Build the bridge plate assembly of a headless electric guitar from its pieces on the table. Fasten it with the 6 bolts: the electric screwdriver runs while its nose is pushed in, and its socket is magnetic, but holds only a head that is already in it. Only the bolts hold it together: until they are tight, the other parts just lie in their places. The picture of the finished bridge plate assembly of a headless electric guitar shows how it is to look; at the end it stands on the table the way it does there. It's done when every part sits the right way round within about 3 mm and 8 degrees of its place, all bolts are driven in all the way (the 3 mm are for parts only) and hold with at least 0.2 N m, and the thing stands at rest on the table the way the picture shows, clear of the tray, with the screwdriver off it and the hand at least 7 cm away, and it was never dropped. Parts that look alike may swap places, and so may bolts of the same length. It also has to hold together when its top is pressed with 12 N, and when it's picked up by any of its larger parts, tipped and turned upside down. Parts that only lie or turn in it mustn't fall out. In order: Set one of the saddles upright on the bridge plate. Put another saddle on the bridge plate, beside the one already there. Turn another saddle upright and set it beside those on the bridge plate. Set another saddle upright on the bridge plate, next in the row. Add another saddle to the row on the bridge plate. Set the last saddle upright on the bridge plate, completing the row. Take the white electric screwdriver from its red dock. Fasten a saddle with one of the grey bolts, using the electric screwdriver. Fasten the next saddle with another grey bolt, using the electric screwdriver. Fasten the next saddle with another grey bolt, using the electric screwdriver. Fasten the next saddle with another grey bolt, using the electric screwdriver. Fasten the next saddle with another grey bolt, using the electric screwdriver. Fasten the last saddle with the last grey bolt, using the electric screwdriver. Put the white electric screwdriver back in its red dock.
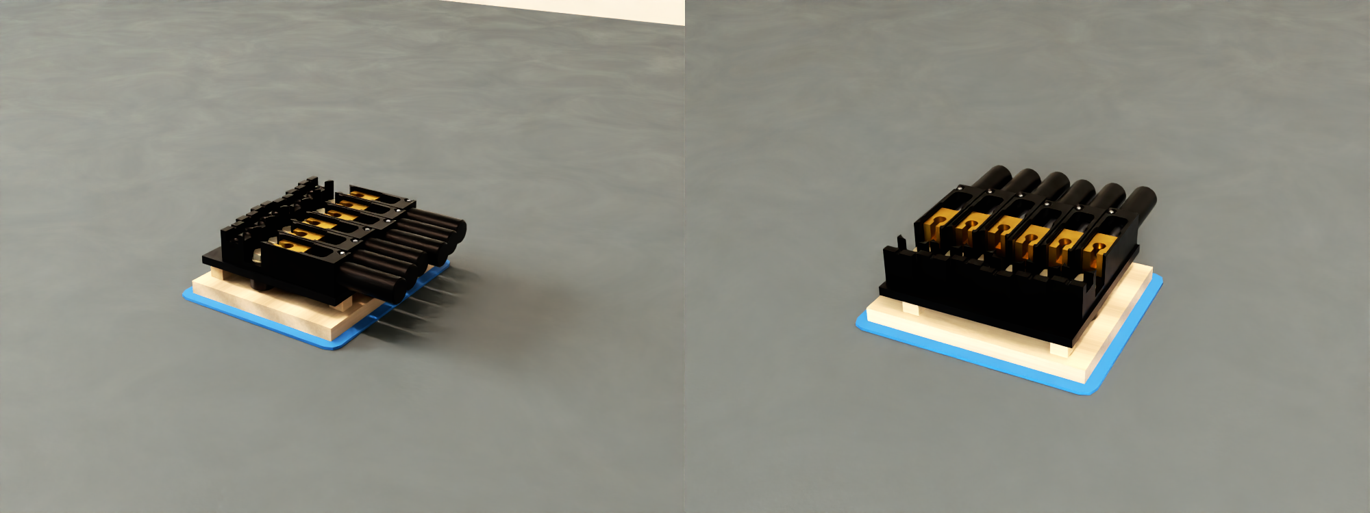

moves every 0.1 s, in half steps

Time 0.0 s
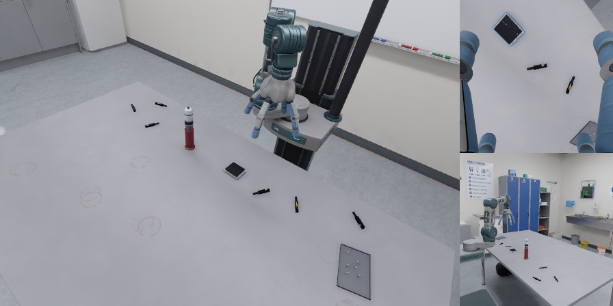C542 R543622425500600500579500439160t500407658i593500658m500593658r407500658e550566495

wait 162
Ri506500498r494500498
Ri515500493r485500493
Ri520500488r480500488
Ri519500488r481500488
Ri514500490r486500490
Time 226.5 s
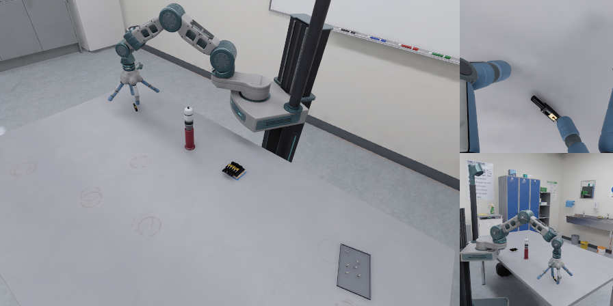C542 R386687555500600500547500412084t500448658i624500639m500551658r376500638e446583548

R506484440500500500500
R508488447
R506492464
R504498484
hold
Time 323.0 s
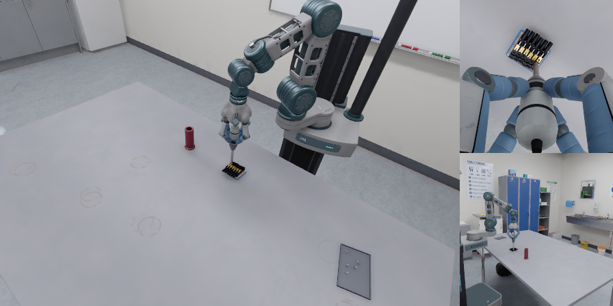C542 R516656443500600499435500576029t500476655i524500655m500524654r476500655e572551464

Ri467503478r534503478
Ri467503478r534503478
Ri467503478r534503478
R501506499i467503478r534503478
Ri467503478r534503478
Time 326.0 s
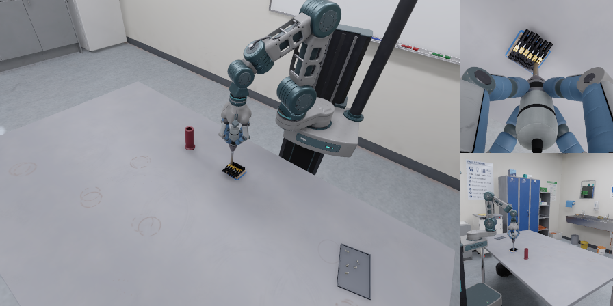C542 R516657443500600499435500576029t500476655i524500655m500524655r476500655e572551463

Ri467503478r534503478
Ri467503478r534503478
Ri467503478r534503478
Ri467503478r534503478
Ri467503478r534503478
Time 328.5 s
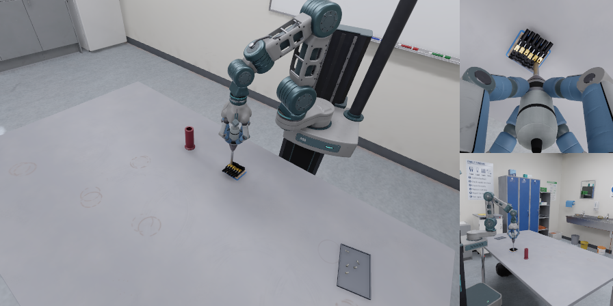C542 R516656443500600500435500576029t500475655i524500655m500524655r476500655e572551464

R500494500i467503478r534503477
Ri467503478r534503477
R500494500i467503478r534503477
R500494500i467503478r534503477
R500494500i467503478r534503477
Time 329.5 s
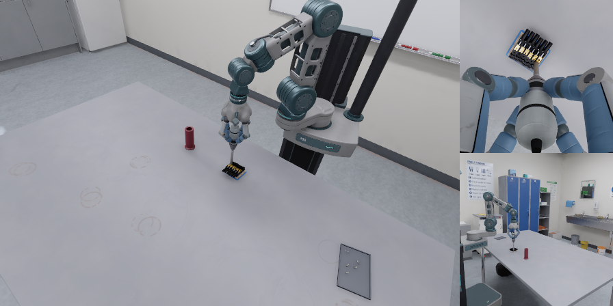C542 R516655443500600500435500576029t500475655i524500655m500524655r476500655e573551464

Ri467503478r534503477
Ri467503478r534503477
Ri467503478r534503477
Ri467503478r534503477
Ri467503478r534503477
Ri467503478r534503477
Ri467503478r534503477
Ri467503478r534503477
Ri467503478r534503477
Ri467503478r534503477
Ri467503478r534503477
Ri467503478r534503477
Ri467503478r534503477
Ri467503478r534503477
Ri467503478r534503477
Ri467503478r534503477
Ri467503478r534503477
Ri467503478r534503477
Ri467503478r534503477
Ri467503478r534503477
Ri467503478r534503477
Ri467503478r534503477
Ri467503478r534503477
Ri467503478r534503477
Ri467503478r534503477
Ri467503478r534503477
Ri467503478r534503477
Ri467503478r534503477
Ri467503478r534503477
Ri467503478r534503477
Ri467503478r534503477
Ri467503478r534503477
Ri467503478r534503477
Ri467503478r534503477
Ri467503478r534503477
Ri467503478r534503477
Ri467503478r534503477
Ri467503478r534503477
Ri467503478r534503477
Ri467503478r534503477
Ri467503478r534503477
Ri467503478r534503477
Ri467503478r534503477
Ri467503478r534503477
Ri467503478r534503477
Ri467503478r534503477
Ri467503478r534503477
Ri467503478r534503477
Ri467503478r534503477
Ri467503478r534503477
Ri467503478r534503477
Ri467503478r534503477
Ri467503478r534503477
Ri467503478r534503477
Ri467503478r534503477
Ri467503478r534503477
Ri467503478r534503477
Ri467503478r534503477
Ri467503478r534503477
Ri467503478r534503477
Ri467503478r534503477
Ri467503478r534503477
Ri467503478r534503477
Ri467503478r534503477
Ri467503478r534503477
Ri467503478r534503477
Ri467503478r534503477
Ri467503478r534503477
Ri467503478r534503477
Ri467503478r534503477
Ri467503478r534503477
Ri467503478r534503477
Ri467503478r534503477
Ri467503478r534503477
Ri467503478r534503477
R500494500i467503478r534503477
R501484499i467503478r534503477
R508474491500492500500i467503478r534503477
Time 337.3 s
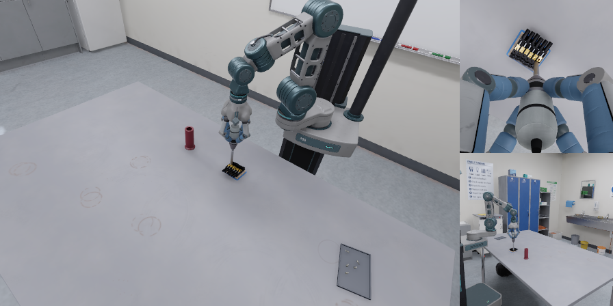C542 R516654443500600500435500576029t500475655i524500655m500524655r476500655e574551464

R526468472500472500500i467503478r534503477
R542468449500454500500i467503478r534503477
R552476434500442500500i467503478r534503477
R556486427500434500500i467503478r534503477
R559490427501432499500i467503478r534503477
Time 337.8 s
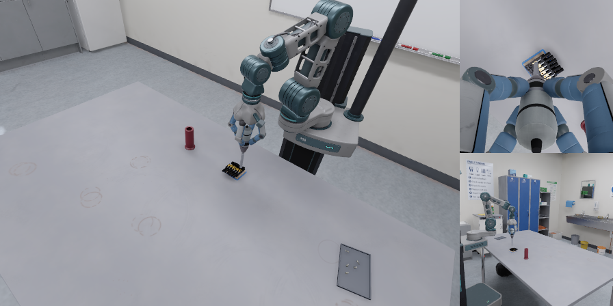C542 R527647430499600499409500542029t500475655i524500655m500524655r476500655e582552465

R561490425501432499500i467503478r534503477
R559488424499432499500i467503478r534503477
R558488425499432499500i467503478r534503477
R558490425499432499500i467503478r534503477
R559492424500432500500i467503478r534503477
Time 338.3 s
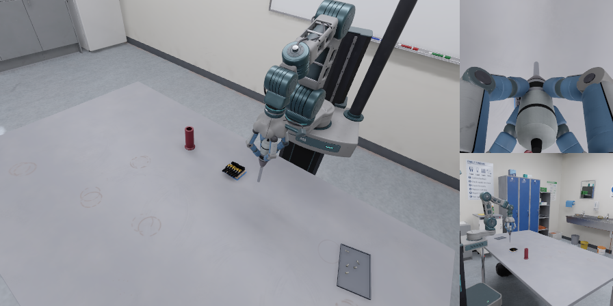C542 R541645412500600500401500485029t500476655i524500655m500524655r476500655e583551462

R561492425500432500500i467503478r534503477
R562494427499432499500i467503478r534503477
R562496427499432499500i467503478r534503477
R561498425499432499500i467503478r534503477
R562500424500432500500i467503478r534503477
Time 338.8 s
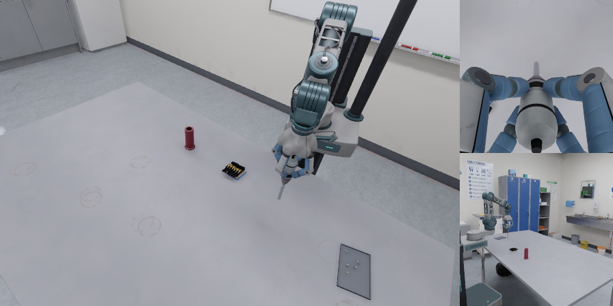C542 R558644392500600500430500429029t500476655i524500655m500524655r476500655e582551452

R562502424500432500500i467503478r534503477
R559502424499432499500i467503478r534503477
R558504425499432499500i467503478r534503477
R559506427499434499500i467503478r534503477
R562508427499434499500i467503478r534503477
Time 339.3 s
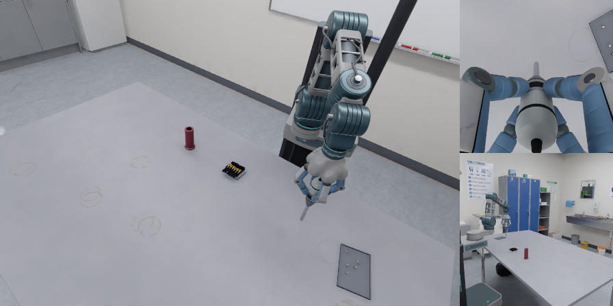C542 R574645371501600501486501401029t500476655i524500655m500524655r476500655e583553435

R559510427497432500500i467503478r534503477
R559512427499432501500i467503478r534503477
R559512427500434500500i467503478r534503477
R559512427499434499500i467503478r534503477
R558512428497432500500i467503478r534503477
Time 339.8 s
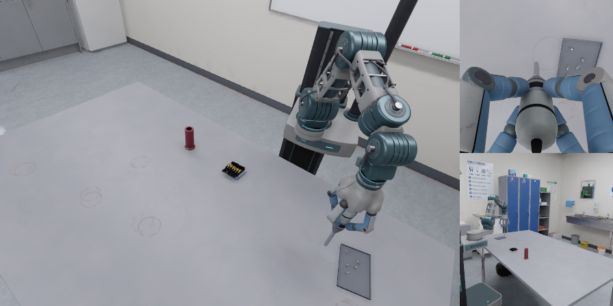C542 R592649349501600501553501415029t500476655i524500655m500524655r476500655e589559416

R557510430497434500500i467503478r534503477
R554510433499438499500i467503478r534503477
R546510441499446499500i467503478r534503477
R532506459497462500500i467503478r534503477
R520502475497478500500i467503478r534503477
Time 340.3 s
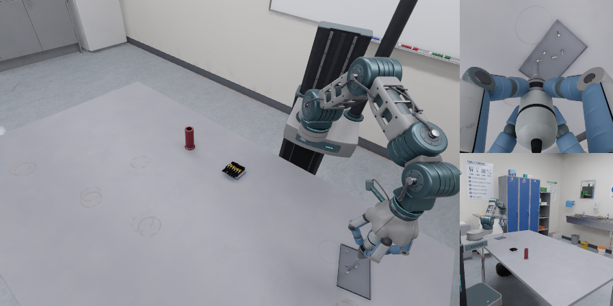C542 R605652333500600501588500453029t500476655i524500655m500524655r476500655e596569402

Ri467503478r534503477
R500498497500498500500i466503478r534503477
Ri467503478r534503477
Ri467503478r534503477
Ri467503478r534503477
Ri466503478r534503477
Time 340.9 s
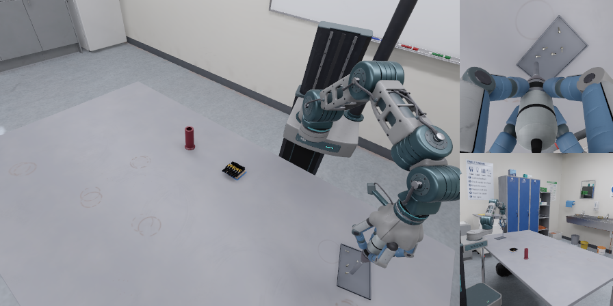C542 R606652332500600501590500457029t500476655i524500655m500524655r476500655e597570401

Ri466503478r534503477
Ri467503478r534503477
Ri467503478r534503477
Ri467503478r534503477
Ri466503478r534503477
Ri466503478r534503477
Ri466503478r534503477
Ri467503478r534503477
Ri467503478r534503477
Ri466503478r534503477
Ri466503478r534503477
Ri466503478r534503477
Ri466503478r534503477
Ri466503478r534503477
Ri466503478r534503477
Ri466503478r534503477
Ri466503478r534503477
Ri466503478r534503477
Ri466503478r534503477
Ri466503478r534503477
Ri466503478r534503477
Ri466503478r534503477
Ri466503478r534503477
Ri466503478r534503477
Ri466503478r534503477
Ri466503478r534503477
Ri466503478r534503477
Ri466503478r534503477
Ri466503478r534503477
Ri466503478r534503477
Ri466503478r534503477
Ri466503478r534503477
Ri466503478r534503477
Ri466503478r534503477
Ri466503478r534503477
Ri466503478r534503477
R499500504i466503478r534503477
R496512513i466503478r534503477
R495520517i466503478r534503477
R496522513i466503478r534503477
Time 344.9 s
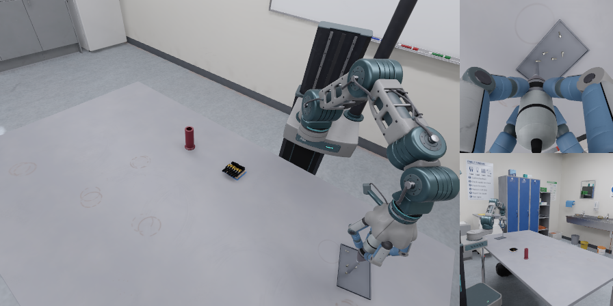C542 R605656334500600501590500456029t500476655i524500655m500524655r476500655e596569402

R500518506i466503478r534503477
R501512501i466503478r534503478
R501508499500506500500i466503478r534503478
R504502493500524500500i466503478r534503477
R509500487500544500500i466503478r534503477
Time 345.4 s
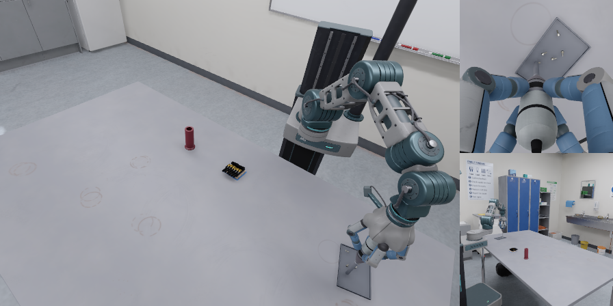C542 R605658333501600501584500446029t500476655i524500655m500524655r476500655e597570401

R515502481500564500500i466503478r534503477
R515500478499576501500i466503478r534503477
R515500475499578501500i466503478r534503477
R516500474499580499500i466503478r534503477
R517500475499580499500i466503478r534503477
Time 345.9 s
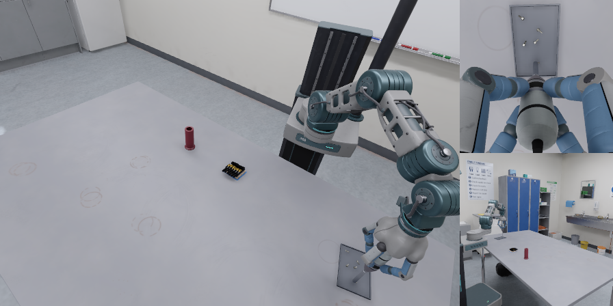C542 R610658327500600501529500404029t500476655i524500655m500524655r476500655e602573396

R516500477500580500500i466503478r534503478
R517500475500580500500i466503478r534503478
R515500475499574499500i466503478r534503478
R512500475497558500500i466503478r534503478
R509500478499540501500i466503478r534503478
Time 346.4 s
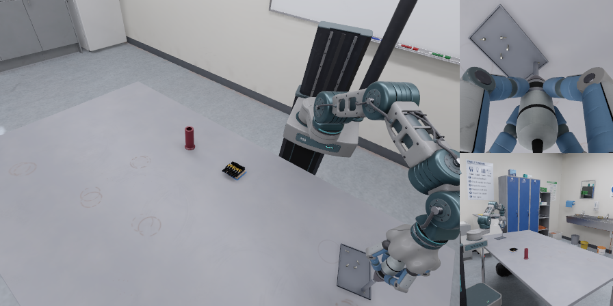C542 R613658321500600500470500405029t500476655i524500655m500524655r476500655e607578391

R508500483i466503478r534503478
R502498486499504499500i466503478r534503478
R501498490499500499500i466503478r534503478
Ri466503478r534503478
R500496497i466503478r534503478
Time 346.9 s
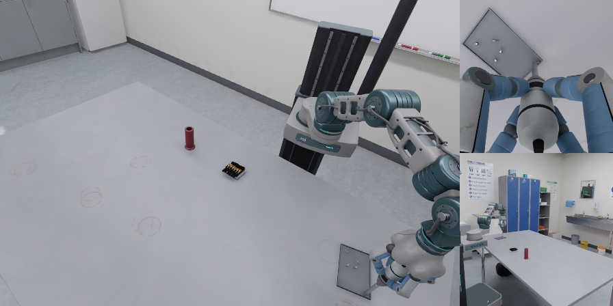C542 R614658318500600501462501408029t500476655i524500655m500524655r476500655e608582389

R499494499i466503478r534503478
R497488503499500499500i466503478r534503478
R489484512494500495500i466503478r534503478
R474488525485500486500i466503478r534503478
R462496538478500477500i466503478r534503478
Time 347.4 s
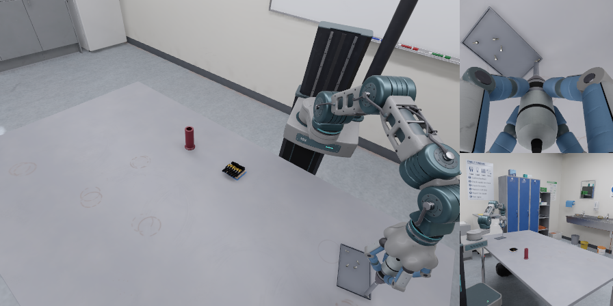C542 R611657321507600493462496408029t500476655i524500655m500524654r476500655e603575393

R458502546475500474500i466503478r534503478
R458506546476500473500i466503478r534503478e425450564
R459510544476498473500i466503478r534503478
R456514541475498471500i466503478r534503478
R459518541475500471500i466503478r534503478
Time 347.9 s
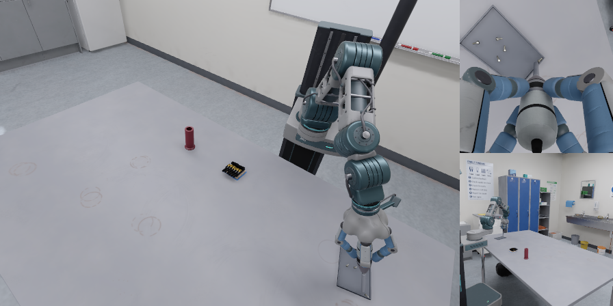C542 R601660332531591471459485410029t500476655i524500655m500524654r476500655e585563409

R463522540475500474500i466503478r534503478
R463524540475500474500i466503478r534503478
R465528538476498473500i466503478r534503478
R463530537475498471500i466503478r534503478
R463532534473500473500i466503478r534503478
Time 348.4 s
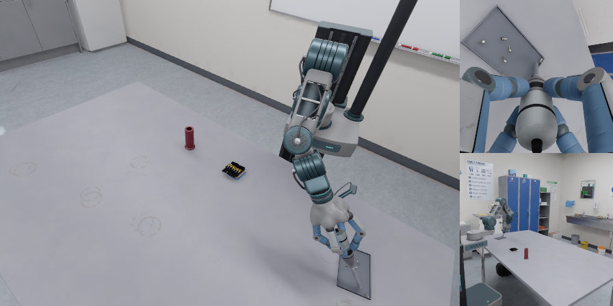C542 R592667341550572452454475415029t500476655i524500655m500524654r476500655e567565414

R467534532475500474500i466503478r534503478
R470536530475500474500i466503478r534503478
R473536527476500475500i466503478r534503478
R475532524479500478500i466503478r534503478
R485522516485500484500i466503478r534503478
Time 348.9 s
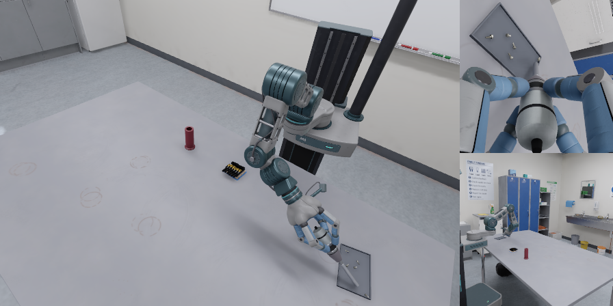C542 R585675347563549439448468421029t500476655i524500655m500524654r476500655e544581411

R491512510491500489500i466503478r534503478
R496504504i466503478r534503478
R499500501499500499500i466503478r534503478
Ri466503478r534503478
Ri466503478r534503478
Ri466503478r534503478
Ri466503478r534503478
Ri466503478r534503478
Ri466503478r534503478
Ri466503478r534503478
Ri466503478r534503478
Ri466503478r534503478
Ri466503478r534503478
Ri466503478r534503478
Ri466503478r534503478
Ri466503478r534503478
Ri466503478r534503478
Ri466503478r534503478
Ri466503478r534503478
Ri466503478r534503478
Ri466503478r534503478
Ri466503478r534503478
Ri466503478r534503478
Ri466503478r534503478
Ri466503478r534503478
Ri466503478r534503478
Ri466503478r534503478
Ri466503478r534503478
Ri466503478r534503478
Ri466503478r534503478
R503500500i466503478r534503478
